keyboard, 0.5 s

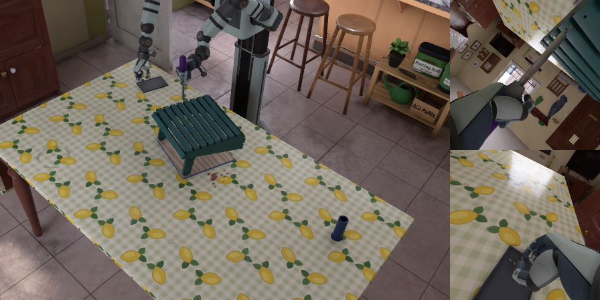R -328 1396 1989, 42 90 -14, -83 32 -46, 3, tips 15 28 91, 15 51 92, 5 36 62, -8 34 55. L -95 1124 1603, 15 9 -98, 99 -8 14, 0, tips 29 -52 87, 17 -30 59, 5 -29 58, -8 -26 54. Base. Camera 1449, 5 69 73, 100 -7 0

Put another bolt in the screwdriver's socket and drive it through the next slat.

L> a4 s2 index -1 0 0
